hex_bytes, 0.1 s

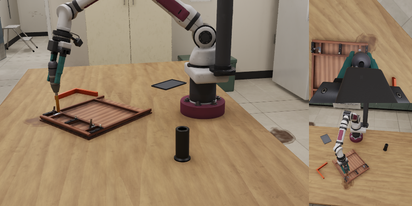R -370 340 1270, -23 94 -25, -74 0 67, 35. Camera 1254, -1 33 95, 100 2 0

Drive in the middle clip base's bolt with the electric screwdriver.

8067FD805800800800FE2
